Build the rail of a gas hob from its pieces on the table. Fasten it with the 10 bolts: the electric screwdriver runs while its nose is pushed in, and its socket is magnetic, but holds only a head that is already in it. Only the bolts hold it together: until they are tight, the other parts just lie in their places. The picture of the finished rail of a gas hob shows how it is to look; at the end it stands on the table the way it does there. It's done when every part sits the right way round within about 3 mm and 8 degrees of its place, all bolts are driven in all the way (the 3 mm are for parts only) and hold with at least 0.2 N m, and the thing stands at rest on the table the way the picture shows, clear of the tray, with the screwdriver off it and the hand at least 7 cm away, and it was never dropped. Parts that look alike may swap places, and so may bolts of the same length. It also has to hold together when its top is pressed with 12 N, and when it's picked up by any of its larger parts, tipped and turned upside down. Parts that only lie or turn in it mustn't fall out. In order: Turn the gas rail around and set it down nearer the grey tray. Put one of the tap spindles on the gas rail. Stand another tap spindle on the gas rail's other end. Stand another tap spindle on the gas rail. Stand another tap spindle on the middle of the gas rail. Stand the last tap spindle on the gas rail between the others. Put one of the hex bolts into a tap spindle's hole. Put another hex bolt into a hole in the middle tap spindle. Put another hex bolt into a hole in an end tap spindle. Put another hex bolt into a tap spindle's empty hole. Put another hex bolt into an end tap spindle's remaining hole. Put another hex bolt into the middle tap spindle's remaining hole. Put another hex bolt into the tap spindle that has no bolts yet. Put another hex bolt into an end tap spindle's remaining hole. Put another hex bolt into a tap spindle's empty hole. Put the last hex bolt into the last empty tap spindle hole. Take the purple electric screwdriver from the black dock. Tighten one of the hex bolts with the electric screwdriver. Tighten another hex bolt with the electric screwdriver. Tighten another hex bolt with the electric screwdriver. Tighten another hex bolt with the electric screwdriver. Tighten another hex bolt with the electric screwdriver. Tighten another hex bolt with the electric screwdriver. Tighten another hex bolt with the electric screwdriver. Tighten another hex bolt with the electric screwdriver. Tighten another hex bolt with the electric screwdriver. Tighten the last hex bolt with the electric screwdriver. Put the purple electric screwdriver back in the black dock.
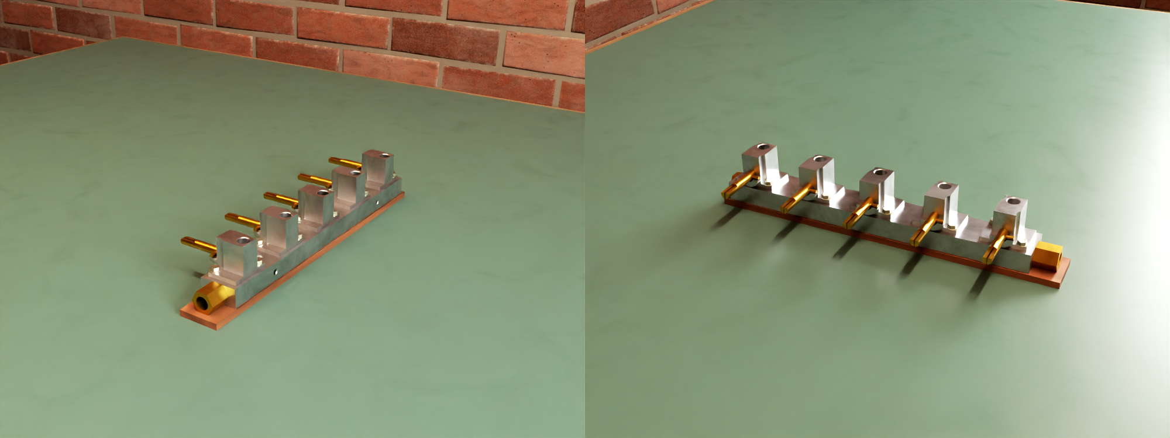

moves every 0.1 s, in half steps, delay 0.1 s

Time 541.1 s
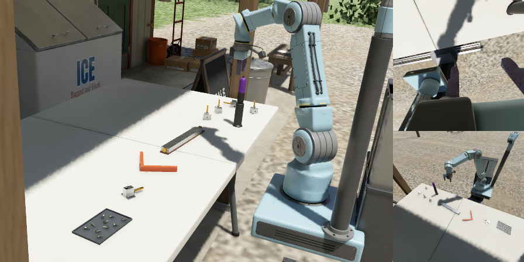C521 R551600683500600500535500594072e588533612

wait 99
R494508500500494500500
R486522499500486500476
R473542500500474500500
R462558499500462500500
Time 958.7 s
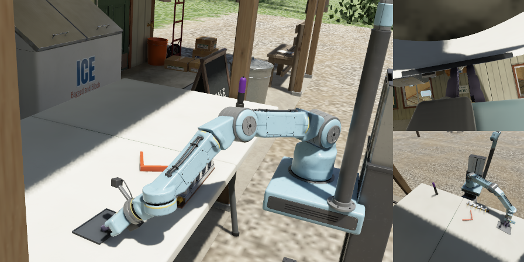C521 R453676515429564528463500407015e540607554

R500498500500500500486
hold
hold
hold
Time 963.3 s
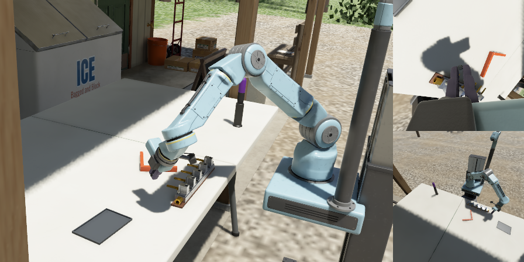C521 R482654554466585540453448571008e545565582

R522500531484554512500
R524502530487552512500
R522500531489554512500
R522500534489556512500
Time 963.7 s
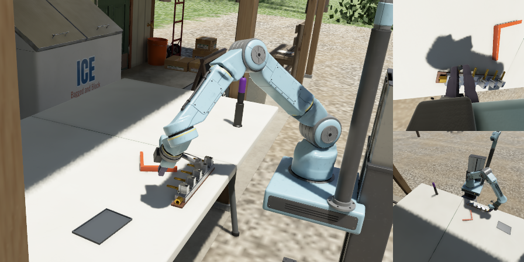C521 R487654560475587542490454588008e546562586

R521500532491554514500
R522502531494554514500
R522502531494554514500
R524500532494554514500e503490516
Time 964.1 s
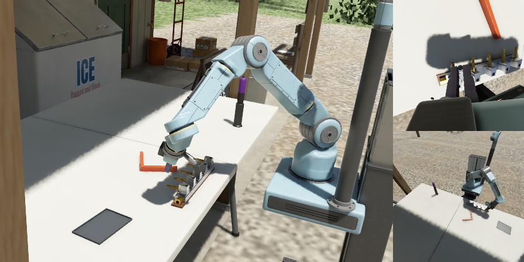C521 R492654567484588545531461587008e547559588

R525498534496554514500
R524500532498554515500
R524502532499556517500
R521502532501554516500
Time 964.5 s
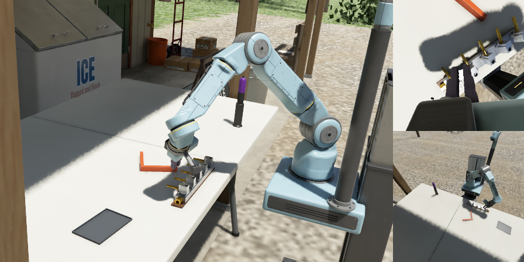C521 R497655574493588547568470567008e548557591

R524504535502554514500
R525504537502552514500
R526506538503550516500e505494514
R528508537503550516500
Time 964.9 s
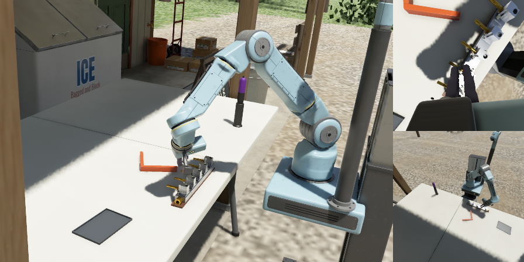C521 R502655582502587549592479534008e550555592

R529510536506548516500
R529510536508548515500
R529512536508546515500
R526512535508542515500
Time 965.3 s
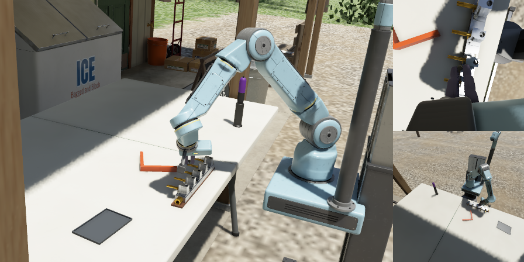C521 R508657590510586551599490498008e551554594

R524512532508538515500
R522516531508536512500
R517522528505526509500
R512528519503514503500
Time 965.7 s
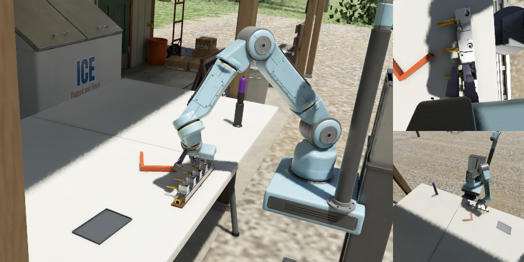C521 R513660597516584552595501468008e551554594

R507526510501504501500
R503524506
R501516504
R501512504
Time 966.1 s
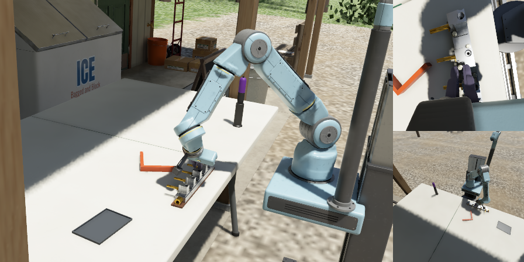C521 R515666600518584552592504462008e548557594

hold
hold
hold
hold
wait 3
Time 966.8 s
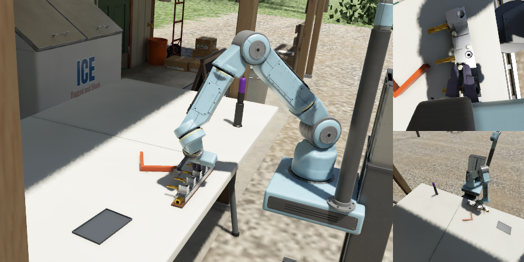C521 R515667601518584552593504462008e548557594

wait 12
R500502500
R501504501
R500506503
R500506503e493504507
R499508501
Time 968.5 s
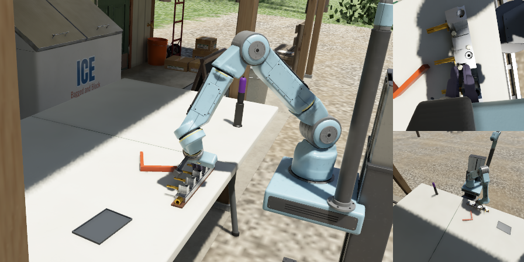C521 R515668601518584552593504462008e547558594

hold
hold
hold
hold
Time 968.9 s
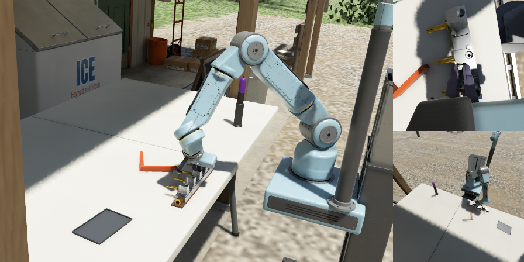C521 R515668601518583552593504462008e547558594

hold
hold
hold
hold
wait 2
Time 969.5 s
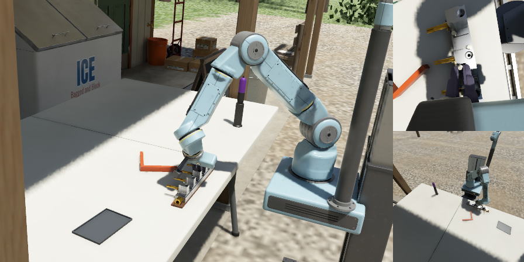C521 R515668601518583552593504462008e547558594

hold
hold
hold
hold
hold
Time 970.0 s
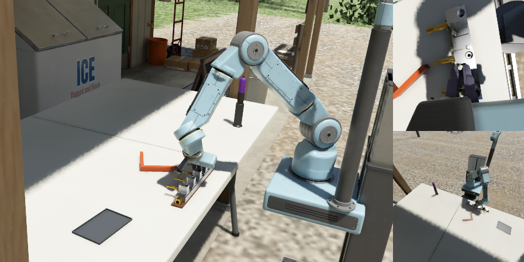C521 R515668601518583552593504462008e547558594

hold
hold
hold
R501504501
R500502500
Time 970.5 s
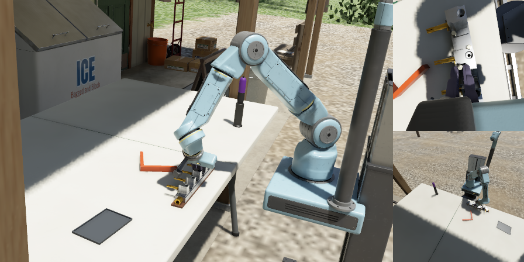C521 R515668601518583552593504462008e547558594

R499502499
R497502500
R497502503
R500500503
R500502503
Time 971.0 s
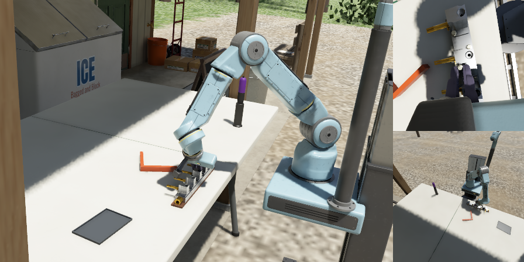C521 R515668601518584552593504462008e547558595

R501502504
R501500501
R501500499
hold
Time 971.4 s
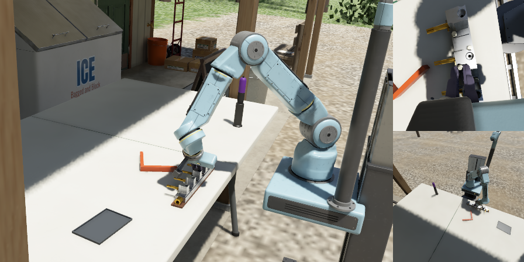C521 R515669601518584552593504462008e547558595

R500504500
hold
R500502500
R500502500
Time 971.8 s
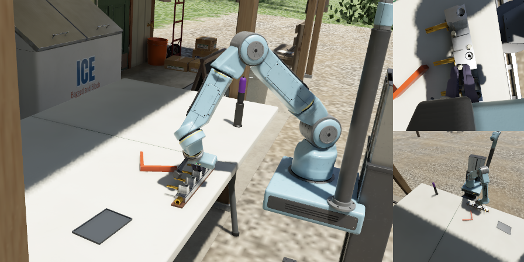C521 R515669601518584552593504462008e546558594

R499504499499500501500
hold
R500504500499500501500
R500504500499500501500
